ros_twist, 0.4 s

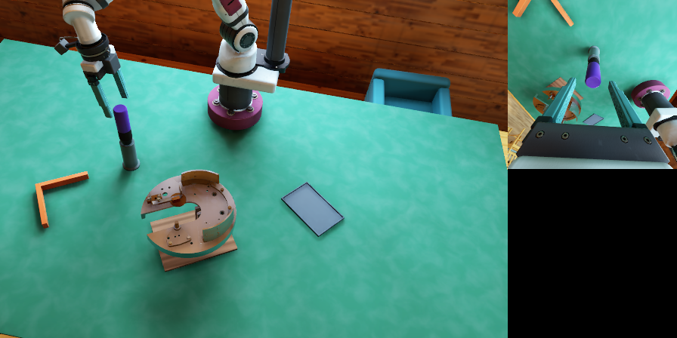R 283 -243 232, 4 19 -98, -99 16 -1, 64. Camera 1067 175 1042, -63 -6 -77, -18 98 7

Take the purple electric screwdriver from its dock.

twist: {linear: {x: -0.004, y: -0.015, z: -0.013}, angular: {x: -0.02, y: 0.01, z: -0.03}}
gripper: {position: 0.064}
